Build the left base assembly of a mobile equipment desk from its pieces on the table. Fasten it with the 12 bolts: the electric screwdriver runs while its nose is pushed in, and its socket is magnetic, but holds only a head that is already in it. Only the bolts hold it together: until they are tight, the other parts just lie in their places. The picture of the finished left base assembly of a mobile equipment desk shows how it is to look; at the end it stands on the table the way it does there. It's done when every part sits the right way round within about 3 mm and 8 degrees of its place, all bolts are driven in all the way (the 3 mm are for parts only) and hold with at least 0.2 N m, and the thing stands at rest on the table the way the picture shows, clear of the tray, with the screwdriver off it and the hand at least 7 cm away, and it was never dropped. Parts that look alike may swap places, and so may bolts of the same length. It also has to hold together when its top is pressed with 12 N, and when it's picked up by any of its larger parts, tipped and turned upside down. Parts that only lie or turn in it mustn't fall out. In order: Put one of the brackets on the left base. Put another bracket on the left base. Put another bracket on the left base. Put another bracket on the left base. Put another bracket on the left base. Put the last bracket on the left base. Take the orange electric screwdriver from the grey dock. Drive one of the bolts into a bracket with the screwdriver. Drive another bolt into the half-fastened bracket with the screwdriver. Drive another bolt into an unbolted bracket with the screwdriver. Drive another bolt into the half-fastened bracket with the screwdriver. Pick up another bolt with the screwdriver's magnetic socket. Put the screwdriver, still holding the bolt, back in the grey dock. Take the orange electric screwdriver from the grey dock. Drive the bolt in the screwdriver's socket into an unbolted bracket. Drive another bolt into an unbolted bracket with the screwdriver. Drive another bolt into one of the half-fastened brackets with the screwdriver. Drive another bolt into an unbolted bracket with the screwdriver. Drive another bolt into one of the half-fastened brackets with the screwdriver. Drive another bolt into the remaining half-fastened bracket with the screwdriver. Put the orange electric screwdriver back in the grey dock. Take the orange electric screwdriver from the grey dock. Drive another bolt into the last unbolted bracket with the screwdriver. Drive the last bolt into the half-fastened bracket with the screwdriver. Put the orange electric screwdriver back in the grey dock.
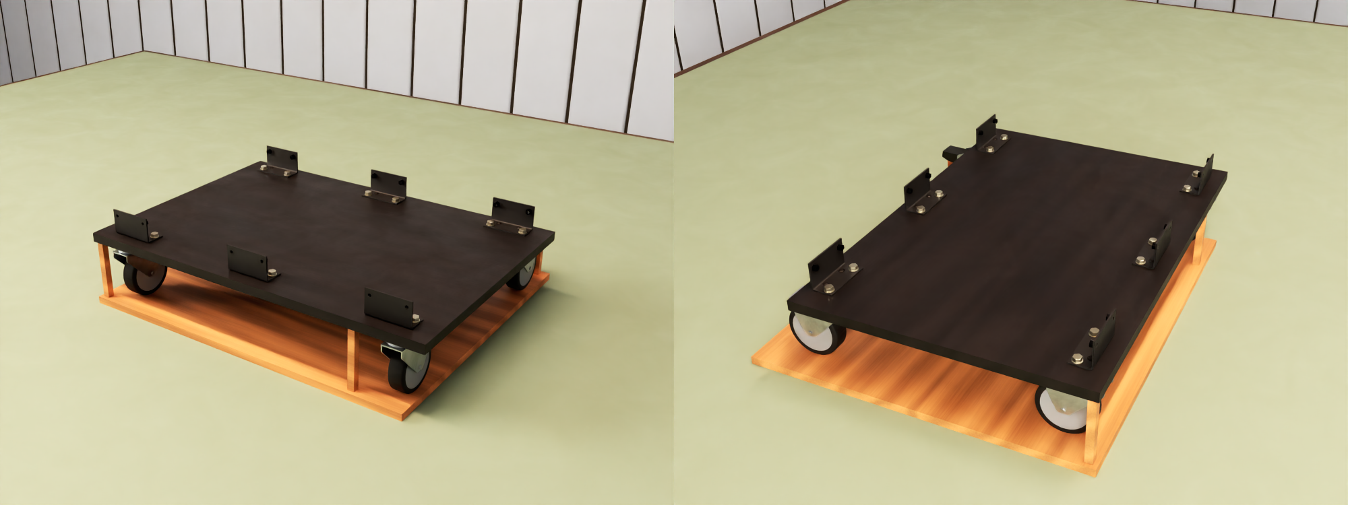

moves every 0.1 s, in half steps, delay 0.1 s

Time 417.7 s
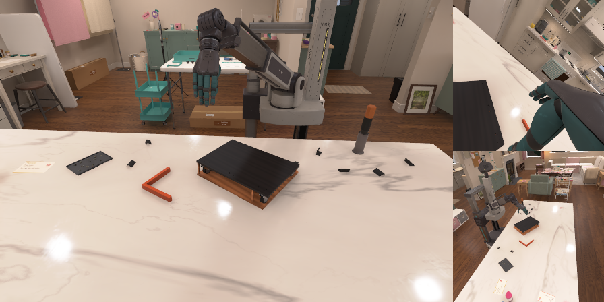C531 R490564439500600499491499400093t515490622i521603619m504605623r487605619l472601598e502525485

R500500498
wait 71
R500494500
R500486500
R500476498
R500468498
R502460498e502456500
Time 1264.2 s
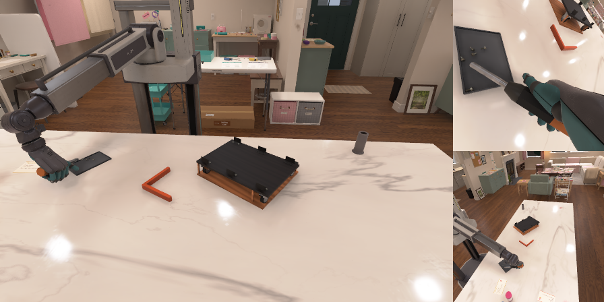C531 R346636426464593494593536496000t566596579i521541587m505533579r489532574l472539572e345573450

hold
hold
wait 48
R489502505500508498500
R476508510500518500500
R467512518500524500500
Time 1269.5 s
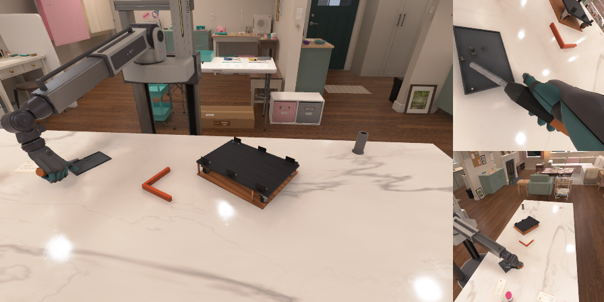C531 R344637427463593495593536491000t566596579i521541587m505533579r489532574l472539572e345573450

R467512524500524500500
R478510521500518500500
R491506514
R501502512502502500500
R503500512502504500500
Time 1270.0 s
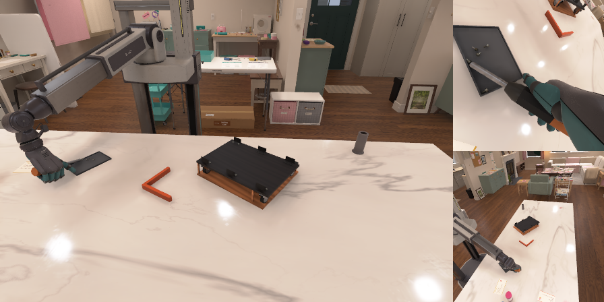C531 R338640432463593501590537477000t566596579i521541587m505533579r489532574l472539572e340576456

R500500510500506500500
R498500511500508500500
R501500514
R506500517500502498500
R514500524
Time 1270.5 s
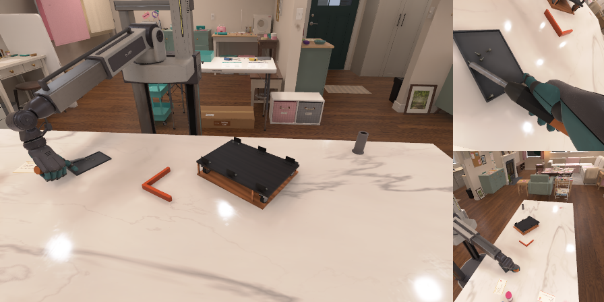C531 R339640435463593503589536473000t566596579i521541587m505533579r489532574l472539572e340576460

R519500530
R522500534
R524500535
R521500530
R517500521
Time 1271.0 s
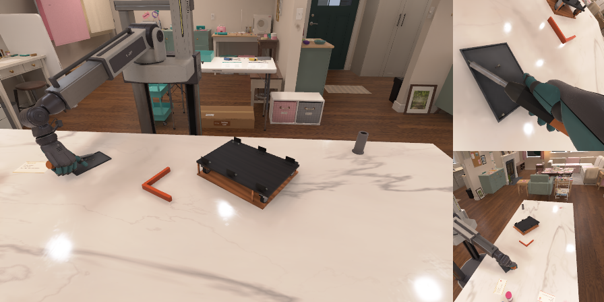C531 R345640444464593503589536473000t565596578i521541587m505533579r489532574l472539572e345576468

R511500514500500500500
R507500511
R504500507
R503498505
R503498503
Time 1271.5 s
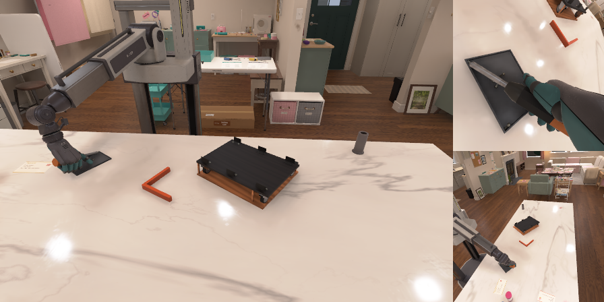C531 R347640447464593504589536472000t565596579i521541587m505533579r489532574l472539572e348576472

hold
R500500500
hold
R498500502
R497502503
R497504505
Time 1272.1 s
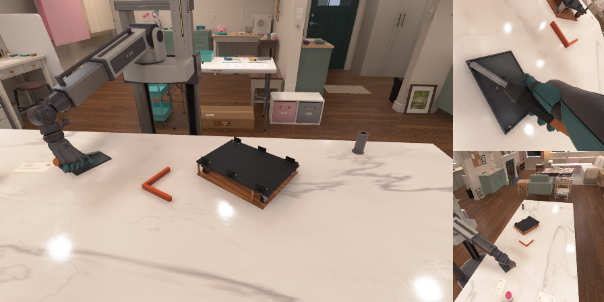C531 R347640448464593504589536472000t565596578i521541587m505533579r489532574l472539572e348576473

R497504507
R497504507
R495504507
hold
R499502506
